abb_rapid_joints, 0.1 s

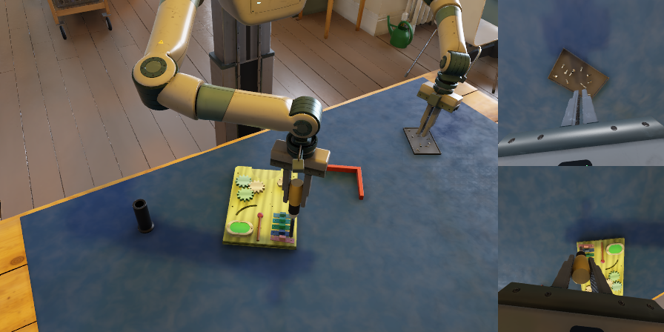R joints 68 38 -78 89 -107 88 97, 653 -247 955, 0 0 -100, -74 -68 0, 35. L joints 38 61 -64 100 70 -67 -43, 507 396 821, 2 -16 -99, 97 23 -2, 8. Torso joints 846. Base. Camera 1206 -673 1736, -64 34 -69, 47 88 0
T_ROB_R: MoveAbsJ [68.4,38.3,-77.9,88.8,-107.0,88.2,96.7], vmax, fine, tool0;
T_ROB_R: g_MoveTo 34.6;
T_ROB_L: MoveAbsJ [38.4,61.5,-64.5,99.6,70.4,-67.1,-42.6], vmax, fine, tool0;
T_ROB_L: g_MoveTo 7.5;
Set_torso [846.0];
Set_base [0.0,0.0,0.0];

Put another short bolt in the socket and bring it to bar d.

T_ROB_R: MoveAbsJ [68.5,38.4,-77.9,88.9,-106.9,88.3,96.7], vmax, fine, tool0;
T_ROB_R: g_MoveTo 0.3;
T_ROB_L: MoveAbsJ [39.8,62.0,-66.8,96.6,70.5,-68.1,-62.7], vmax, fine, tool0;
T_ROB_L: g_MoveTo 8.8;
